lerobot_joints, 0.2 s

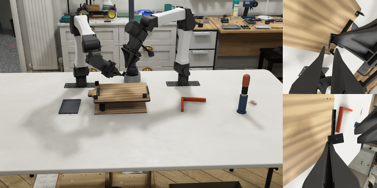R joints 19 10 98 60 36 6, 310 -69 173, -13 80 -58, -26 54 80, 1. L joints 60 -3 99 49 87 -91, 291 -27 206, 25 -53 -81, 39 -71 58, 16. Camera 1876 -40 835, -90 5 -44, 5 100 0
{"right_j1.pos": 18.6, "right_j2.pos": 9.7, "right_j3.pos": 97.5, "right_j4.pos": 60.3, "right_j5.pos": 36.5, "right_j6.pos": 5.9, "right_grip.pos": 2, "left_j1.pos": 59.8, "left_j2.pos": -3.3, "left_j3.pos": 98.6, "left_j4.pos": 49.0, "left_j5.pos": 87.1, "left_j6.pos": -91.2, "left_grip.pos": 22}

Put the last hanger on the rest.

{"right_j1.pos": 18.6, "right_j2.pos": 9.7, "right_j3.pos": 97.5, "right_j4.pos": 60.3, "right_j5.pos": 36.5, "right_j6.pos": 5.9, "right_grip.pos": 0, "left_j1.pos": 59.8, "left_j2.pos": -2.1, "left_j3.pos": 99.6, "left_j4.pos": 47.2, "left_j5.pos": 87.1, "left_j6.pos": -91.3, "left_grip.pos": 18}
